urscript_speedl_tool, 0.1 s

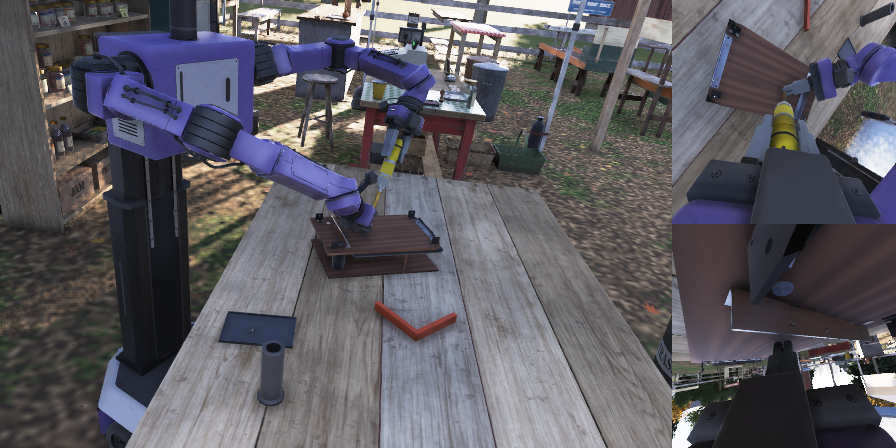R 136 593 1193, 38 67 64, -86 0 51, 2. L 193 425 1287, -24 86 -44, -82 -43 -38, 34. Base. Camera 685, 4 45 89, 100 -10 0

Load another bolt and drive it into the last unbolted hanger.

speedl(in_tool([0.000, 0.000, 0.000, 0.00, 0.00, 0.00]), a=5) # right
rq_move(255) # right
speedl(in_tool([0.000, 0.000, 0.000, 0.00, 0.00, 0.00]), a=5) # left
rq_move(254) # left
set_base([0.000, 0.000, 0.00])
